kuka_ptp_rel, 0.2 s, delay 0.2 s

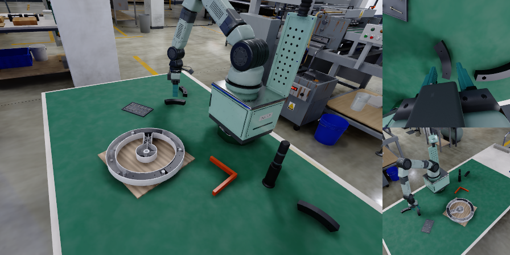R joints 83 50 12 116 -11 21 -36, 135 -405 66, 6 12 -99, -47 -87 -13, 49. Camera 659 572 616, -45 -68 -58, -85 52 6

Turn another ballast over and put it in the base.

PTP_REL {A1 -3.45, A2 -0.43, A3 -2.77, A4 1.25, A5 -0.23, A6 -2.39, A7 1.89}
